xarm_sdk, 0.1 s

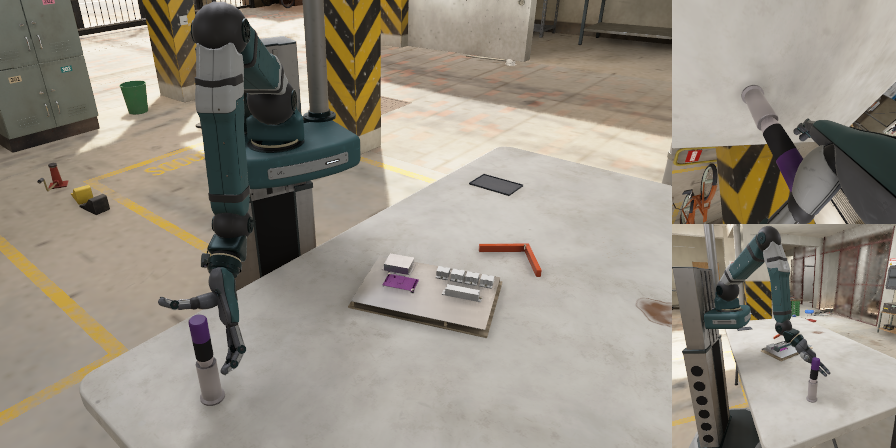R 475 -343 159, 34 -91 -25, 64 42 -64, 96, tips 15 -37 107, 21 130 107, 4 130 108. Base. Camera 1314 -433 815, -80 37 -48, 44 90 -4
arm.set_servo_cartesian([475.3, -342.7, 158.7, -111.0, 46.5, -174.9])
arm.set_gripper_position(850)
arm.move_thumb(14.9, -36.6, 106.6)
arm.move_index(21.0, 129.7, 106.7)
arm.move_middle(3.9, 129.9, 108.2)
base.move(0.0, 0.0, 0.0)

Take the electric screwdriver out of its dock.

arm.set_servo_cartesian([479.5, -360.1, 155.1, -111.1, 46.5, -176.2])
arm.move_thumb(14.9, -36.8, 106.4)
arm.move_index(21.2, 129.5, 106.6)
arm.move_middle(4.6, 130.3, 107.4)
